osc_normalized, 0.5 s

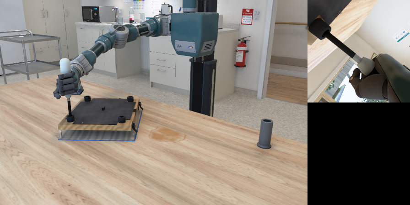R 883 41 186, 100 1 -9, -3 99 -14, 0, tips 35 64 102, 20 38 67, 5 37 67, -9 33 63, -22 32 59. Base. Camera 1328 961 472, -68 -66 -32, -69 72 -1

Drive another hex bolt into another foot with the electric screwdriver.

[0.001, 0.004, -0.010, 0.000, 0.000, 0.000, 1.00, 0.000, 0.000, 0.000, 0.000, 0.000, 0.000, 0.000, 0.000, 0.000, -0.007, 0.000, 0.000, 0.000, 0.000, 0.000, 0.000, 0.000, 0.000]
